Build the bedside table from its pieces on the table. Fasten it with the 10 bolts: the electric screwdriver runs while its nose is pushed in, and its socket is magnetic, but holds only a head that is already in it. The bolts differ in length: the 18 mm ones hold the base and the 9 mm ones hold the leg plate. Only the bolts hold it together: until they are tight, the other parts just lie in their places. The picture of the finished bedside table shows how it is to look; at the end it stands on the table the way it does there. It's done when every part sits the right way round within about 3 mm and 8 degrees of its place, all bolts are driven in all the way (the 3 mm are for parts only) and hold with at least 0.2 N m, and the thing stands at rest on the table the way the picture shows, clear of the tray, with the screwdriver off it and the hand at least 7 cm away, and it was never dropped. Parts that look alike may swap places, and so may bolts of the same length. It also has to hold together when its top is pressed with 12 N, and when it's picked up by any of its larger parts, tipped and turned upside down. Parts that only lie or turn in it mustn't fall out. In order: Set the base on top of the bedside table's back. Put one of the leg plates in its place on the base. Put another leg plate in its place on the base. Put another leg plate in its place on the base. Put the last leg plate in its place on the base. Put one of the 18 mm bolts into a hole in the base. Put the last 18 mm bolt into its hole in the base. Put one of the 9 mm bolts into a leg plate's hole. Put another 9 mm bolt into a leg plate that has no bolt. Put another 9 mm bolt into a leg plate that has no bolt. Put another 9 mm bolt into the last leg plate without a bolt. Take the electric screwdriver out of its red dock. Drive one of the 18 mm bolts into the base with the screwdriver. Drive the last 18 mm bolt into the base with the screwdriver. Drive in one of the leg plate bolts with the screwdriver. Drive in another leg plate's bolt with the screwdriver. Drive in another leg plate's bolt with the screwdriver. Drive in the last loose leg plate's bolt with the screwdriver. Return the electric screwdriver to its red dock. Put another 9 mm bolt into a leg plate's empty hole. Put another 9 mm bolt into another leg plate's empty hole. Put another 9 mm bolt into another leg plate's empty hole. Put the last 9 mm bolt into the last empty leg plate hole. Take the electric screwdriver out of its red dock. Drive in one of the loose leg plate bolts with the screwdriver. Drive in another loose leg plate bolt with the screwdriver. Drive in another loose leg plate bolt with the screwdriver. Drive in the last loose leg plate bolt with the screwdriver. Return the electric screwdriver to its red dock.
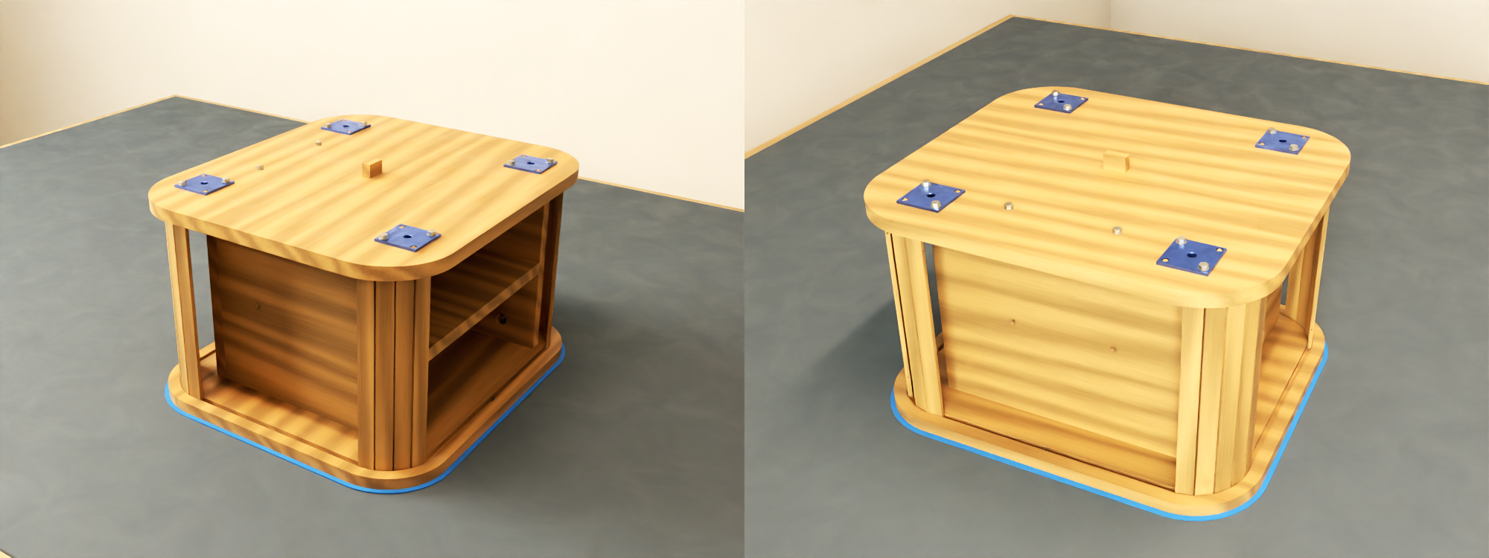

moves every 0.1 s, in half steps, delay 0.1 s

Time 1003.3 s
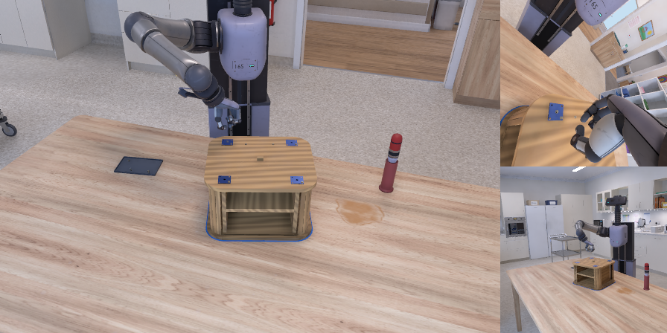C534 R485669545507598483571507570003t514528590i515551592m506536563r491534555e419607587

R501500502
hold
B499500501
B495498510
R501498502 B487494524
B479490540
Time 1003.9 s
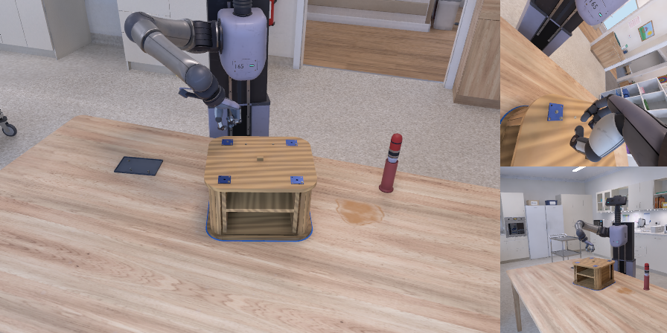C534 R486670545508598483570507572003t514528590i515551592m506536563r491534555e420607587

B472486553
B466483564
B463481570
B463481571
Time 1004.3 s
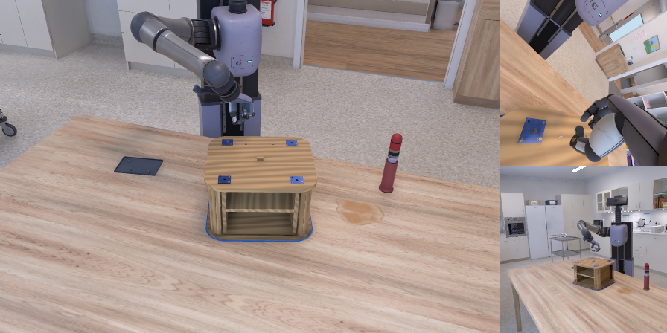C534 R498669558510598484557507582003t514528590i515551592m506536563r491534555e426607588

B465482568
B468484561
B473487551
B481491537
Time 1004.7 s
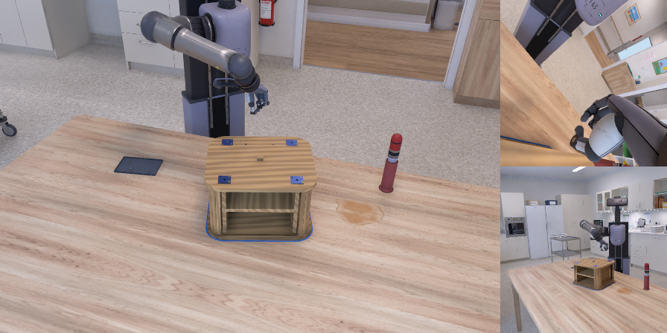C534 R508669574513598487540507591003t514528590i515551592m506536563r491534556e433607590

B489495521
hold
hold
hold
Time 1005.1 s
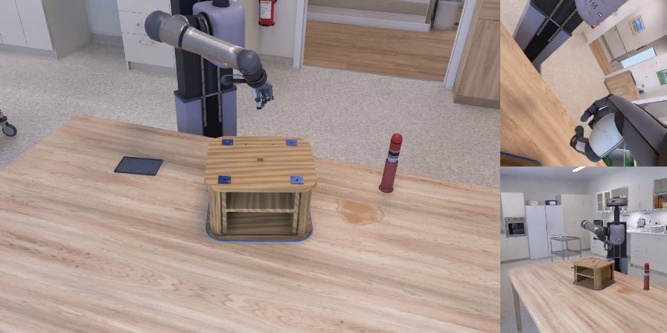C534 R511669579514598487535507593003t514528590i515551592m506536563r491534556e434607590

hold
hold
hold
hold
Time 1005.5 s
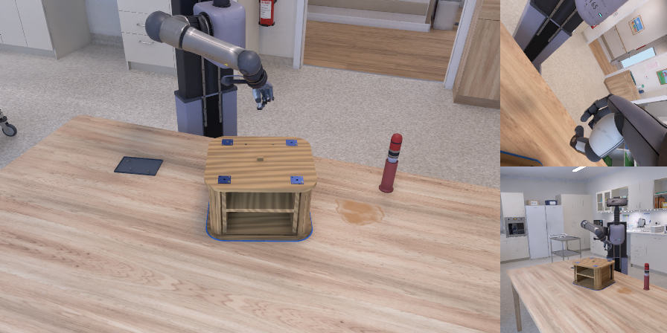C534 R511669579514598487535507593003t514528590i515551592m506536563r491534556e434607590

hold
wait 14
R497500503
R486506504
R467514507502498501500
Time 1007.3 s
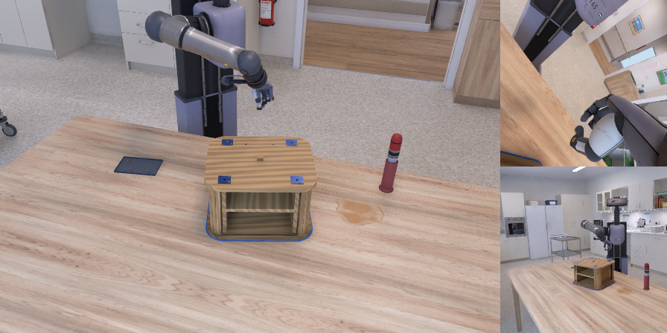C534 R511669579514598487535507593003t514528590i515551592m506536563r491534556e433607590

R441528510503498503500
R415540514505496504500
R396550516505496504500
R381556518505494504500
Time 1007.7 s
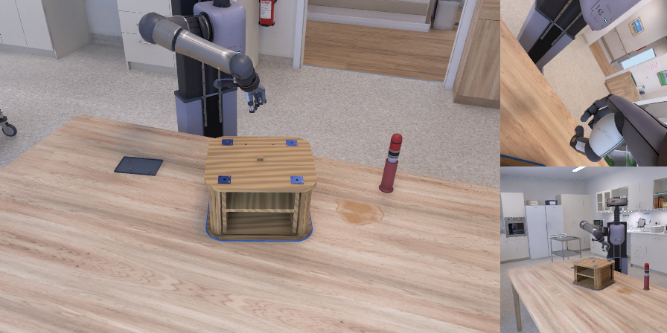C534 R501674580513599489534506594003t514528590i515551592m506536563r491534556e424610591

R374562521507494504500
R371564522507494504500
R370564520507494504500
R370564520507494504500
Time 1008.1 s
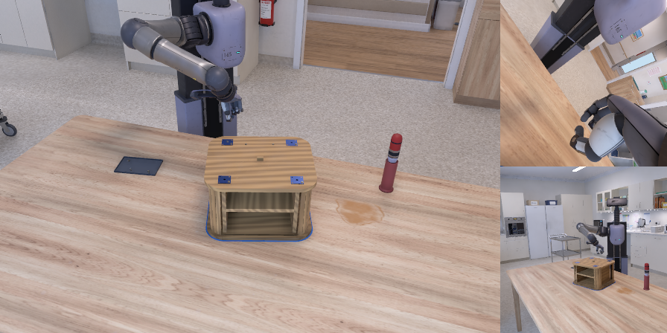C534 R481684583512599493531503595003t514528590i515551592m506536563r491534556e408617596

R370564520509494505500
R372564520509494507500
R374564521
R374564519507496506500
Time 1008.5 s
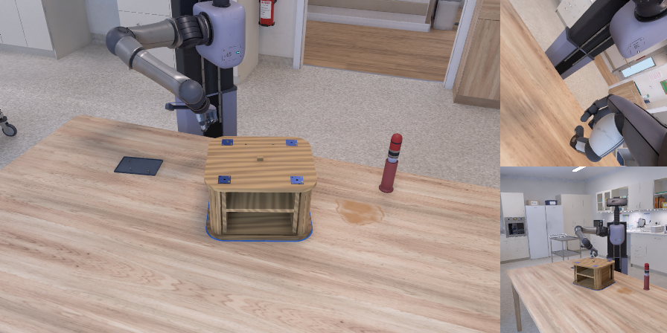C534 R460694585510599497528500596003t514528590i515551592m506536563r491534556e395626605

R374564519507494506500
R372564518507494506500
R372564520507494506500
R370564520507494506500e463554566
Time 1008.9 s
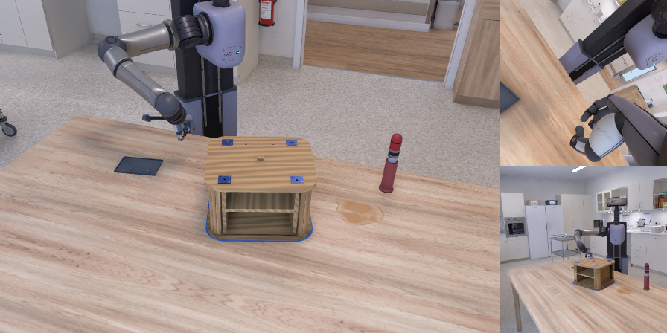C534 R440704588508600501525497597003t514528590i515551592m506536563r491534556e386638616

R370564520507494506500
R368562519507494506500
R368562517509496507500
R370560518509496507500
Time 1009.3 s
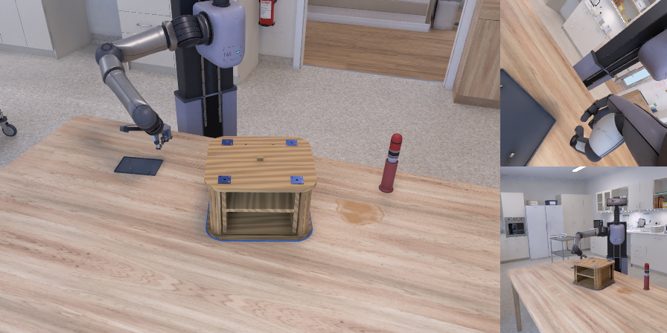C534 R420715591506600505522494597003t514528590i515551592m506536563r491534556e381644624

R377556515507496506500
R390548515505496505500
R416536512503496503500
R444524507503496503500
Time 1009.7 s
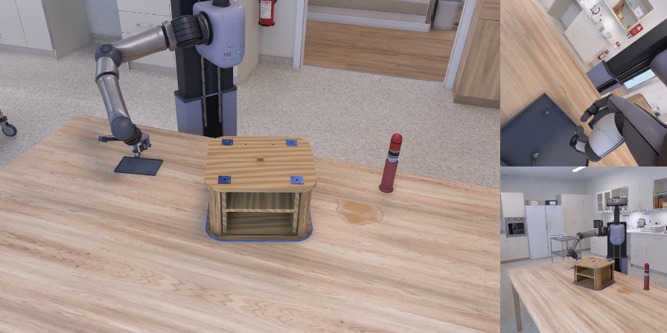C534 R401723593504600509521491597003t514528590i515551592m506536563r491534556e380644626

R470512504
hold
hold
hold
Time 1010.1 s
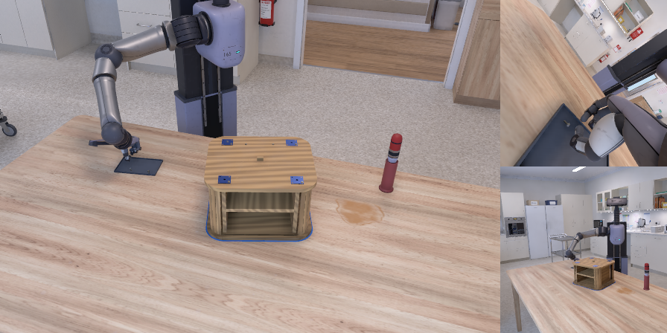C534 R395726594503599510519490598003t514528590i515551592m506536563r491534556e381644626

R502500501
hold
hold
R502498501
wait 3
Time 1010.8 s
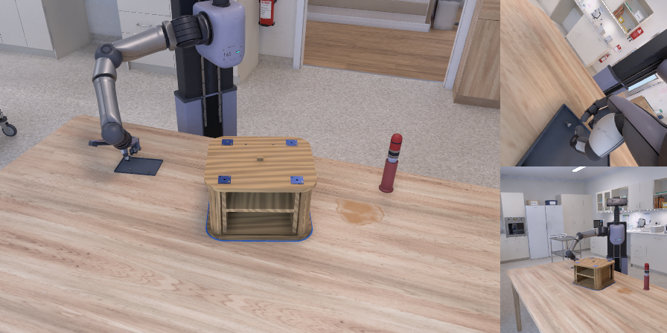C534 R395726594502599510519490598003t514528590i515551592m506536563r491534556e381644626

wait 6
R500500500
R496506501
R489514501
R487518503
R487518503498502499500
R491516502
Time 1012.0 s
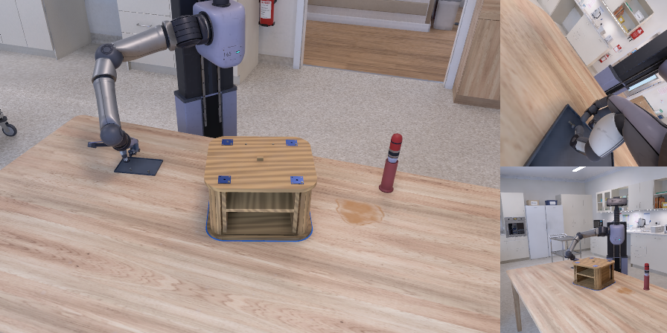C534 R393728594502599510520489598003t514528590i515551592m506536563r491534556e381644624

R494514500
R498512499
R500510500
R500506500
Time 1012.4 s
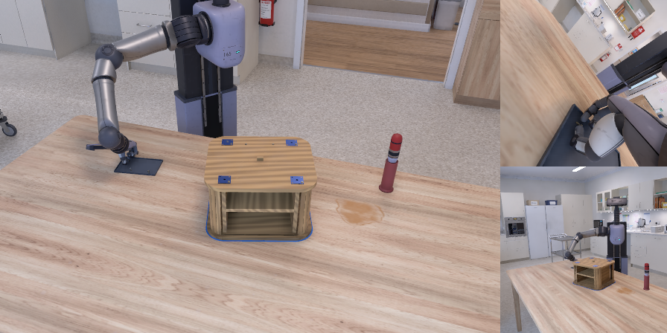C534 R392731594503600509521490597003t514528590i515551592m506536563r491534556e382643623

hold
hold
Rt500499501
R501500502
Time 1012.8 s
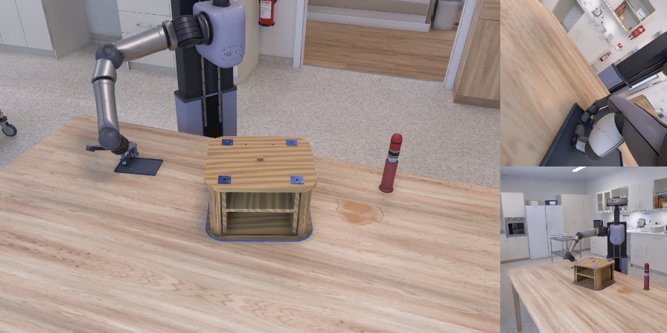C534 R392731594503600509520491597002t514529590i515551592m506536563r491534556e382643622

Rt500498502
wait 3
Rt501497502
Rt500499501i500499500
Rt500502499i500497498m500500498r500500499
Rt501504499i501495498m500500497r500500497
Rt501504499
Rm500500497
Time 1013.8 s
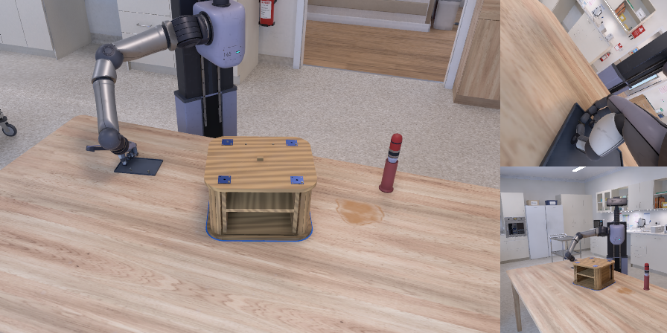C534 R392731594503600509520490597000t515532589i516547590m506536560r491534553e382643622

Rm500500497r500500498
Rt500502500i500499500r500500498
Ri500498500m500500497r500500498
Rt500502500r500500498
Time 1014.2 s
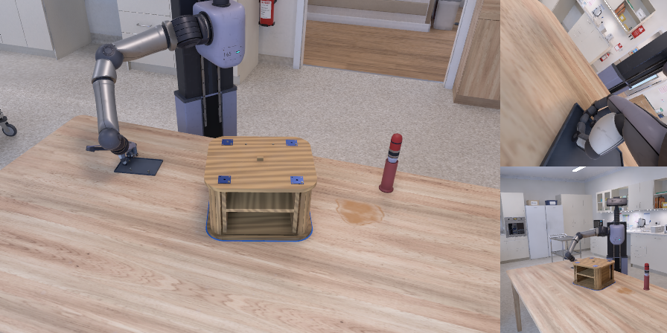C534 R392731594503600509520490597000t515534589i516546590m506536556r491534551e382643622

R501500502t500502499i500497499m500500497r500501498
Rt500503499r500501498
Rr500501498
Rm500501499r500501498
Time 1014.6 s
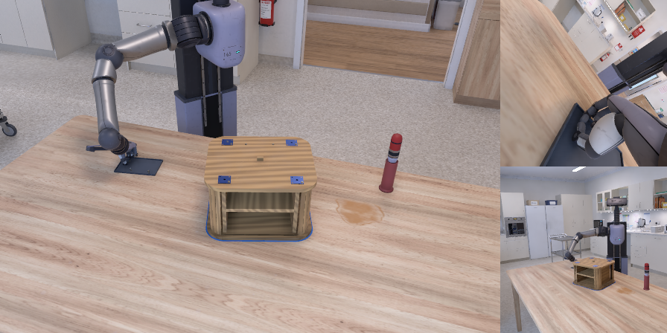C534 R392731594503600509520490597000t515534589i516545590m506537553r491536547e382643622

Rm500501499
Rr500501499
Rm500501499
R501498502
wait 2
R503496503
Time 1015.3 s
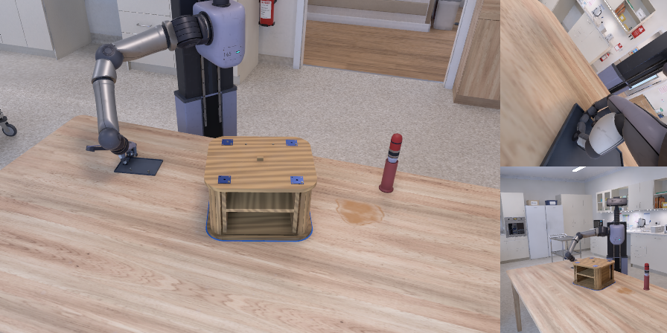C534 R392731594503600509520490597000t515534589i516545590m506538553r491536547e382643622

hold
R504494501i501497499
R502492501
R502490501
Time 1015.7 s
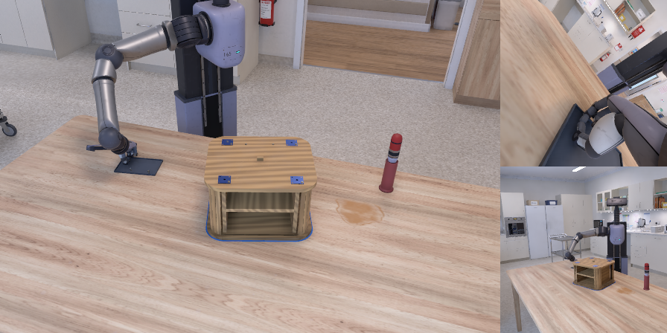C534 R392731594503600509520490597000t515534589i516545591m506538553r491536547e382643623

Rt500503499i500496498
hold
hold
hold
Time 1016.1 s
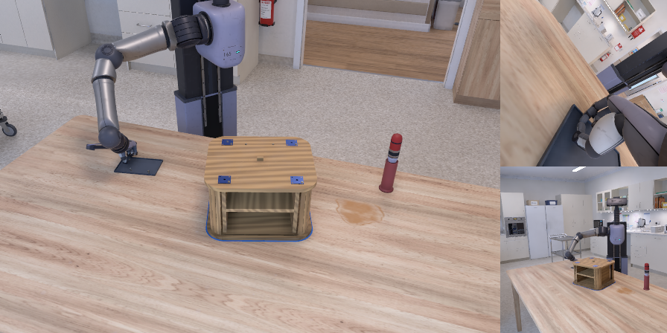C534 R392730594503600509520490597000t515534590i516545591m506538553r491536547e382644624

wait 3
R502496501
R502492501t500502499i500497499m500499501
R502488501i500498499m500499502r500499501
R504480501r500499502
R504472501t500501500i500499499m500500503r500499503
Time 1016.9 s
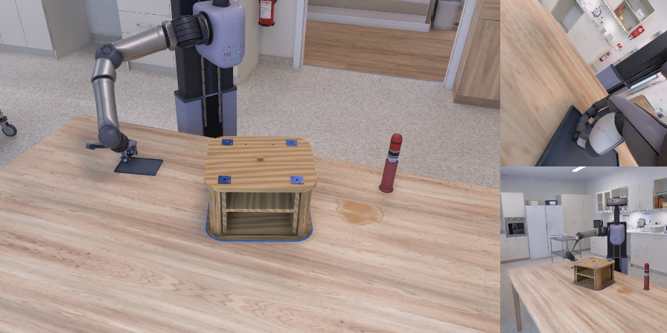C534 R392729594503600509521490597000t515534590i516545591m506537554r491535548e381644625

R502470501
R502474501m500500503r500499502
hold
Rr500500501
